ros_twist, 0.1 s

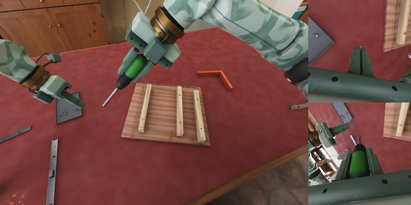R 493 15 997, 0 64 -76, -9 -76 -64, 30. L 534 204 854, 1 -44 -90, -51 -78 37, 2. Base. Head -8 50. Camera 218 -10 1205, 64 -9 -77, -13 -99 0

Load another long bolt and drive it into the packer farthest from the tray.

right_twist: {linear: {x: 0.000, y: 0.000, z: 0.000}, angular: {x: 0.00, y: 0.00, z: 0.00}}
right_gripper: {position: 0.020}
left_twist: {linear: {x: -0.044, y: -0.065, z: 0.016}, angular: {x: -0.34, y: -0.52, z: -1.03}}
left_gripper: {position: 0.000}
cmd_vel: {linear: {x: 0.000, y: 0.000}, angular: {z: 0.00}}
head: {pan: 0.00, tilt: 0.00}
